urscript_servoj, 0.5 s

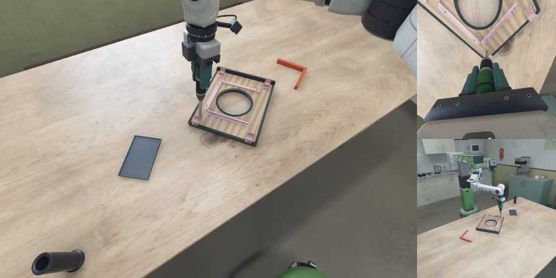R joints 47 88 -95 78 -86 84 119, 868 -39 186, -4 7 -100, -100 -3 4, 31. Torso joints 409. Base. Head -31 59. Camera 500 160 554, 44 -27 -86, -52 -85 0
servoj([0.8221, 1.5383, -1.6578, 1.3634, -1.5092, 1.4737, 2.0743])
rq_move(171)
set_torso([0.409])
set_base([0.000, 0.000, 0.0000])
set_head([-0.5457, 1.0326])

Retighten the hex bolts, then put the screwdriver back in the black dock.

servoj([1.0687, 1.3496, -1.5671, 1.3266, -1.3640, 1.3822, 1.7497])
rq_move(255)
set_base([0.000, 0.000, -0.0003])
